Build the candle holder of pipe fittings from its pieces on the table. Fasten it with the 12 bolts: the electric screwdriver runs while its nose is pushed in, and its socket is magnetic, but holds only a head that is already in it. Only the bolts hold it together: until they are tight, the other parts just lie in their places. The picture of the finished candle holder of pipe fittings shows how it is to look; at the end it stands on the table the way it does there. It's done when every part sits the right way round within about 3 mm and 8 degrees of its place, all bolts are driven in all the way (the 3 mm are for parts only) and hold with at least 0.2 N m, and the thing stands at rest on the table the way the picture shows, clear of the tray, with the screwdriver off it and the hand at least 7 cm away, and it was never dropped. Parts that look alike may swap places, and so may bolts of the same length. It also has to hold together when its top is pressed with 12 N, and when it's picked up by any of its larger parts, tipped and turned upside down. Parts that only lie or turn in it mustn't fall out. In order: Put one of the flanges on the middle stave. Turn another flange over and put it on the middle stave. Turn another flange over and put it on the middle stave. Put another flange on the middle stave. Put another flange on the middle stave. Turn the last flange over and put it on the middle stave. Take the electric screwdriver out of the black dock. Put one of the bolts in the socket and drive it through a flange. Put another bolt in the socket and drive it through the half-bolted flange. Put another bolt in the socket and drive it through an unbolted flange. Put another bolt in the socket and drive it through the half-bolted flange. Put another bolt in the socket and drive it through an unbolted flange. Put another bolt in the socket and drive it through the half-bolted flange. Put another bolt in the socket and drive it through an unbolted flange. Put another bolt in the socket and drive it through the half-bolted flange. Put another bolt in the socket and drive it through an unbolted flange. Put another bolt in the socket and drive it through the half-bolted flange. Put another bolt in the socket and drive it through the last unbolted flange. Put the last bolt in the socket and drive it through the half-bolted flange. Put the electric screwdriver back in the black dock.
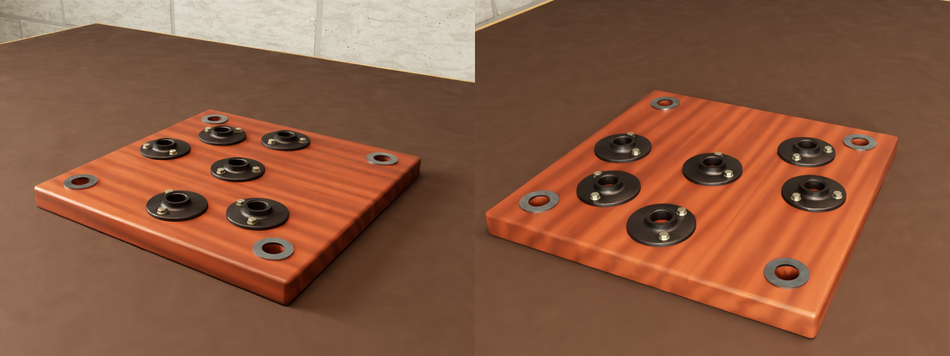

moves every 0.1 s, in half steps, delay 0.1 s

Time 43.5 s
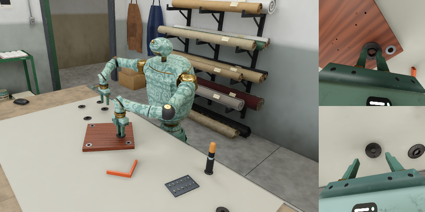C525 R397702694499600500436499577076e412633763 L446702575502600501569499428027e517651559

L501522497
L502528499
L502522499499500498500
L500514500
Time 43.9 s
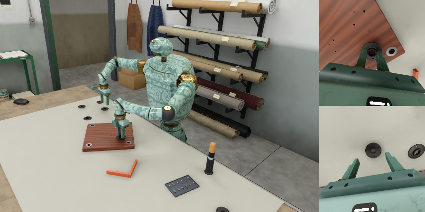C525 R397702694499600500436499577076e412633763 L446706575503600501569499428027e517654560

L501508502500500500500
L503504501
L503502501
L501504502
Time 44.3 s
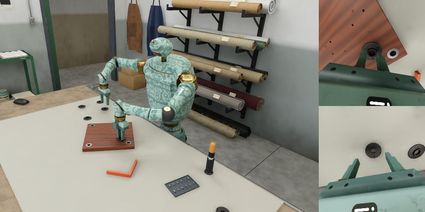C525 R397702694499600500436499577076e412633763 L446708575503600501569498428027e517655561

L501506502
L502506503
hold
hold
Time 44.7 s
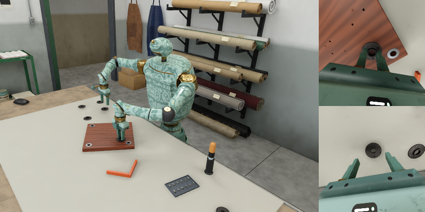C525 R397702694499600500436499577076e412633763 L446709574503600500569498428027e517655561

hold
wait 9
L502504503502500499514
L502504503502500499513
L502502503
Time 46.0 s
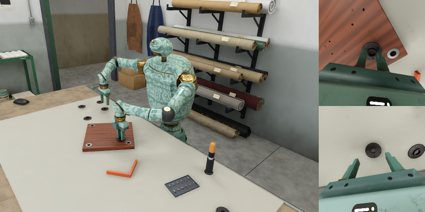C525 R397702694499600500436499577076e412633763 L446709575503600500569498428040e517655561

L503498501
hold
hold
L500498500500500500507
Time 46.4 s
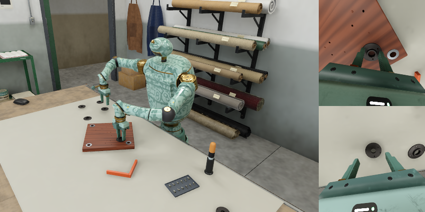C525 R397702694499600500436499577076e412633763 L447709575503600500569498428040e517656561

L500490500
L500476500500500500509
L500462500
L500456500500500500504
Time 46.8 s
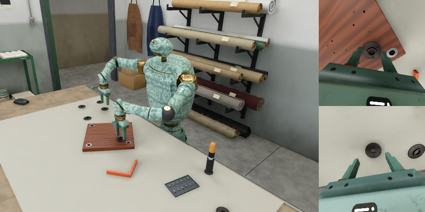C525 R397702694499600500436499577076e412633763 L446704575503600500569498428055e517653560

L501460502
L501470502
L498482501
L500494500
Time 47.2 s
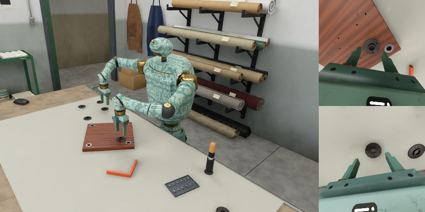C525 R397702694499600500436499577076e412633763 L446698575503600500569498428059e516649559

hold
hold
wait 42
R500506500500500500503
R499524503
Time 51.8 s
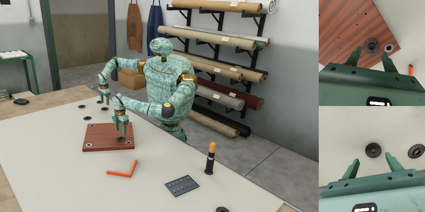C525 R397702694499600500436499577076e412633762 L446698575503600500569498428059e516648559

R498540504500500500495
R496544505
R496538505
R498530504
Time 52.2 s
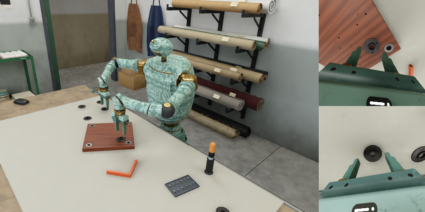C525 R397709695499600500436499577074e412635762 L446698575503600500569498428059e516648559

R498522501
R498514501
R501510502
R503506501
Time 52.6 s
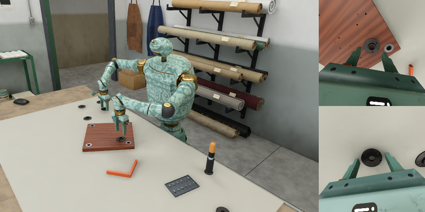C525 R396715695499600500436499577074e411636761 L446698575503600500569498428059e516648559

R503502501
hold
hold
R500498500500500500460
R500498500500500500460
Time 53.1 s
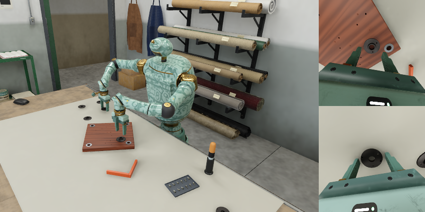C525 R396716695499600500436499577074e411636761 L446698575503600500569498428059e516648559

R500500500500500500460
R501500502500500500490
R501500502500500500490
R501500502500500500490
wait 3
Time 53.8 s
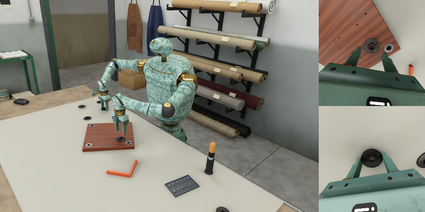C525 R396716695499600500436500577059e411636761 L446698575503600500569498428059e516648559

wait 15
R501494502 L501494502504498502503
R503476501 L499478505512486509500
R505456497 L499458510521468516492
R512438489495502496500 L498432513536450523500
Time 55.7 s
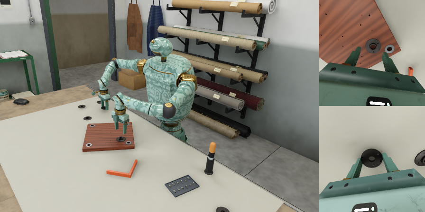C525 R397711695499600500436499577059e412635762 L446693576496600509578509437060e520648557

R519428473490508490500 L496410516553438527491
R535438445481514479500 L496398516564434523500
R551452420471520470500 L497396518573434518496
R554460411468524465500 L502402527579438512500
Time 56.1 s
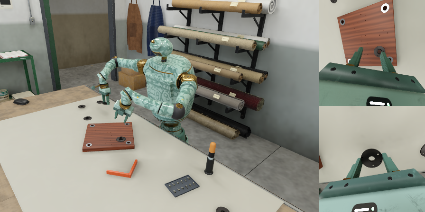C525 R403699686509599488443515581059e412633762 L445675579471587539591538484047e530646552

R555464408466524462500 L512412541585444506496
R555464408467522459500 L529438557589452502500
R554464406469522458500e484506472 L542470568593460497500
R553462404470520457500 L543504565595468493500
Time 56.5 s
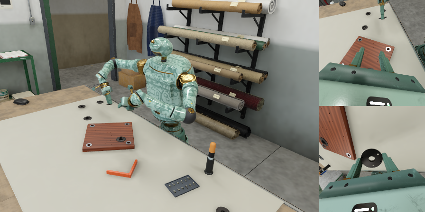C525 R417691663535584460471551581059e408635756 L451659592444545569582525551043e551655551

R555460403470520457500 L532528555593476492500e577582536
R556460405474518455500 L514540540579486493500
R555458408473516453500 L501540530561492494503
R554458411475516452500 L490524527539498496500
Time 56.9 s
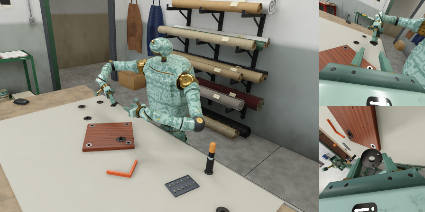C525 R428683645552563442497569572059e405638749 L455665601436508576575488565044e562668557

R554458413476514451500e487538450 L486508524520500498496
R552458414475512450500 L488502519
R548462416476510451500e505578444 L494502513502500499500
R545466425479506456500e518592443 L497500506502500499500
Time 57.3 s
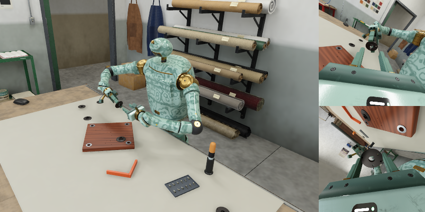C525 R442672623564525427535575556059e402652734 L452668606435499576574478563042e560676561

R540472437483504463500e525588448
R528478453488504472500e525572460
R519484468491504480500
R512490481495502487500e517536481
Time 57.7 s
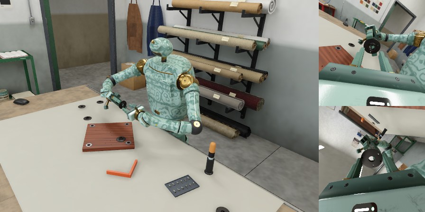C525 R448667612565504425552570549059e407667725 L452668606435498576574478563042e559676562

R506494490498500492500
R502498496
hold
hold
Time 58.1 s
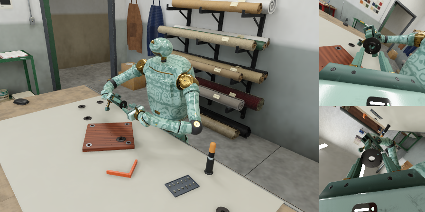C525 R449666611566501424554569548059e408670724 L452668606435499576574478563042e559676562

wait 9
L501498502
L499496505
L495496507501500502500
L494496506
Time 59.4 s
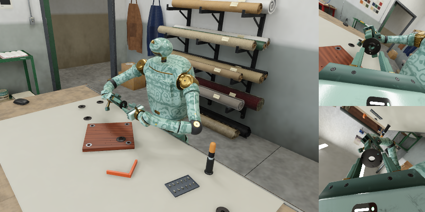C525 R449666611566501424554569548059e408670724 L451667607435498576575478563042e559676562

L494496506
L492496507
L492498507
L493498508
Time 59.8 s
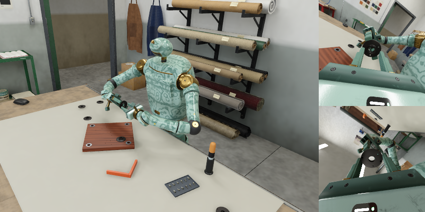C525 R449666611566501424554569548059e408670724 L450667608435498576575478563042e557677562

L495496507
L494496506
L494498506
L495500507
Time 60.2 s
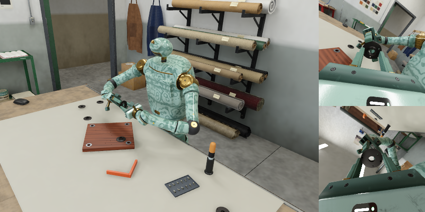C525 R449666611566501424554569548059e408670724 L448666609435498576575478563042e556677562

L498498508
L498498508
L495498507
L494498506
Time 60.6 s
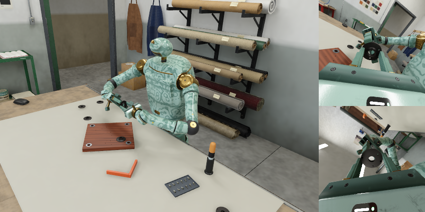C525 R449666611565501424554569548059e408670724 L447666611435498576575478563042e554677562

L495498507
R503498501 L502498499
hold
hold
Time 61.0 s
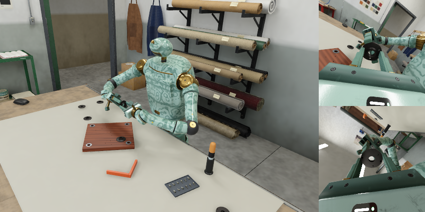C525 R449666611565501424554569548059e408670724 L447666611435498576574478563042e554677562

R500500500
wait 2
L501498502500500500460
L503498501501500502460
L503498501501502502471
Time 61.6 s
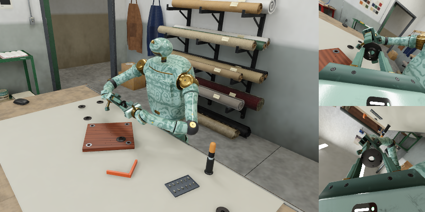C525 R449666611566501425554569548059e408670724 L447666611435498576574478563029e554677562

L501498502500502500500
hold
hold
hold
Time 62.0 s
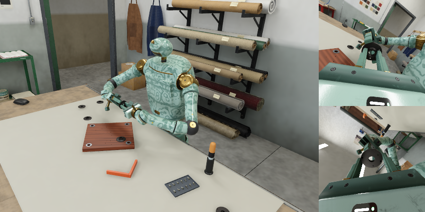C525 R449666611566501425554569548059e409670724 L447666611435497576575478563026e554677562

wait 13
R500500500500500500515
hold
hold
R503498501
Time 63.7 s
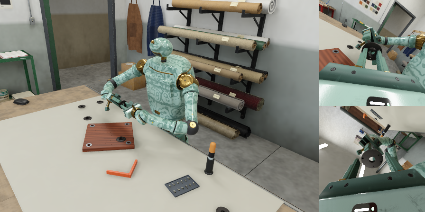C525 R449667611566501425554569548074e409670724 L447666611436497576575478562026e554677562

hold
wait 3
R494500510 L508500493
R481500527e509506527 L518502480501500497500
R460504542503500505500e511508540 L518514476496498477500
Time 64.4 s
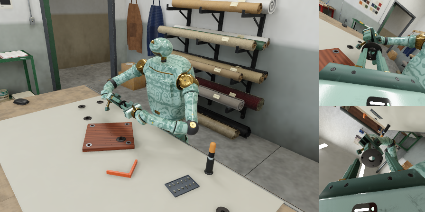C525 R448667612566501425554569548074e409670725 L448666610435497576575478563026e554677562

R437510551505500513500e509502543 L510538481490496443500
R421516551509500523500e499484538 L501556486487490417500
R416522547514498531500 L498564485483480403500
R414528543515496538500 L501566481480470403500
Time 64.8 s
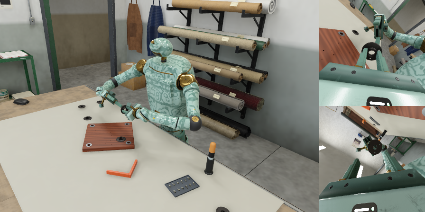C525 R435669622565510424548572550074e410669734 L450674606437527573559455567026e555662553

R410532541516494539500 L505564476475460406500
R406532541518494538500 L507562475471452410500
R404530542518494538500 L508558477465444416500
R404530546518492538504 L507552480462442427500
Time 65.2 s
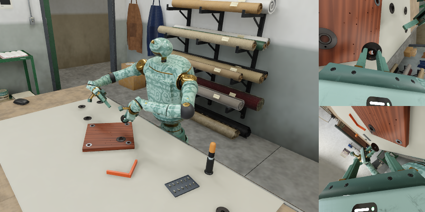C525 R412677632560540431521576562074e405658737 L451690600462582543490450586026e534636549

R408528549519490537500 L505546481462446439500
R411528550519490537500 L505536485467454452500
R414528550519488537497 L504522491475466468500
R420526558520488535500 L503514494482478481500
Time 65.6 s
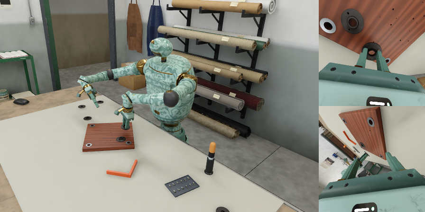C525 R394683642551562440499570571078e403653735 L452699596489599511446485583026e518627555

R430526571520486535500 L502508496489486488500
R433526580521486536500 L501504502493492495500
R438526585522486534500
R442526587524484533500
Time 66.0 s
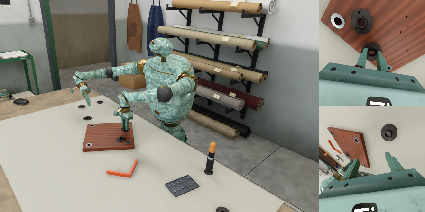C525 R375690660535583458472553580075e402648737 L452701595498600499435500576026e510624560

R445524592524482533500 L502498499502500499500
R444524595524482530500
R440524592526482529500 L501500502
R441522590526482529500
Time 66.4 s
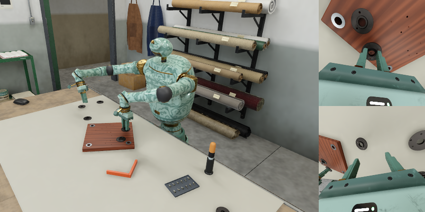C525 R361695680519596477451529582075e403645742 L452701595499600499435499576026e511624559

R446518587524484525500
R455514575522486522500
R468512553516488516500
R481510534510492510500
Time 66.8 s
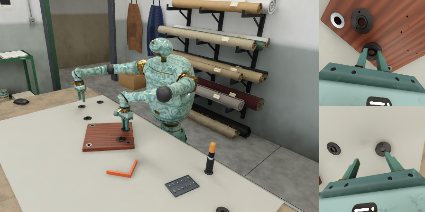C525 R350699698503600495438506579075e404645745 L452702595498600499435499576026e511624559

R490508522507496508500
R495506515
hold
hold
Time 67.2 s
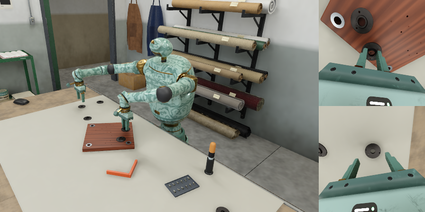C525 R347701702499600499436500577075e405645747 L452702595499600499435499576026e511624559

hold
hold
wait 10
L500512500
L498528501
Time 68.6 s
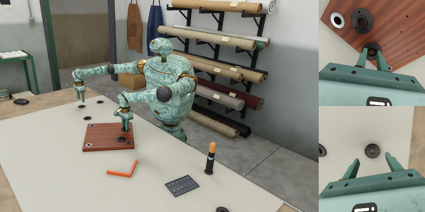C525 R347701702499600499436500577075e405645747 L452702595499600499435499576026e511624559

L499528503
L499520503
L501512502
L500506500
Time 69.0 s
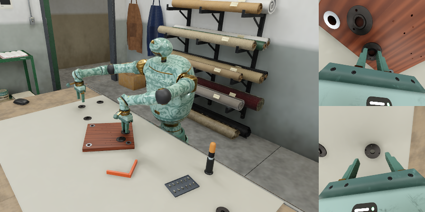C525 R347701702499600499436500577075e405645747 L452708596499600499435500576026e509628560

L499504498
L500504500
L500506500
L500508500
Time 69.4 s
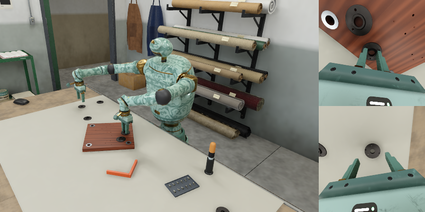C525 R347700702499600499436500577075e405645746 L451708596499600500435499576026e509628560

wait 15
L500506500
L500504500
hold
L499502498
L501502497
hold
L502504499
hold
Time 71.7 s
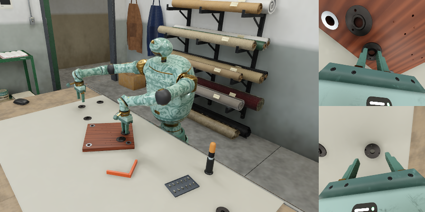C525 R347700702499600499436500577075e405645747 L451708595498600500435499576026e509628560

L501506502
L501508502
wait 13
L503506501500498500500
L503504501500494500500
L503502501499490498500
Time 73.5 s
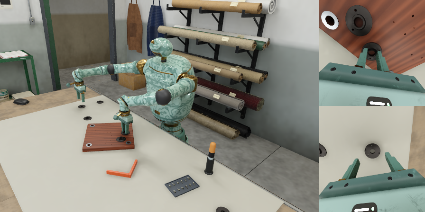C525 R347701702499600499436500577075e405645747 L451708595498600500434499575026e509628560

L503502501499490498500
L503502501500496500500
L503502501500504500500
L503502501500510500500
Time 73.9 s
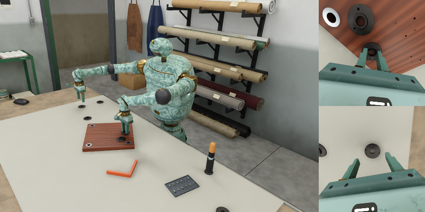C525 R347700702499600499436500577075e405645747 L451708595498600499431499572026e509628560

L502502499500512500500
L500502500500512500500
L500502500500512500500
hold
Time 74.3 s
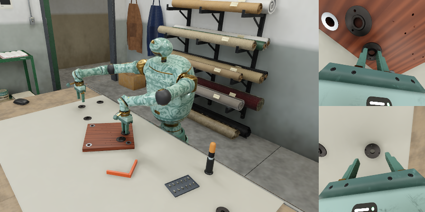C525 R347700702499600499436500577075e405645747 L451708595498600499437499578026e509628560

L501502502500500500500
L501502502500494500500
L503502501500492500500
L503504501500494500500
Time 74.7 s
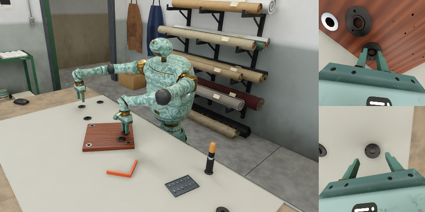C525 R347701702499600499436500577075e405645747 L451709595498600499436500576026e509628560

hold
hold
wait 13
L502502503502498499514
hold
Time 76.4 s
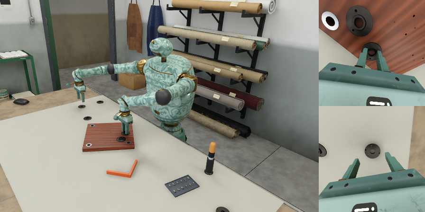C525 R347700702499600499436500577075e405645747 L451709595498600499435500576026e509628560

L503498501500500500500
hold
hold
hold
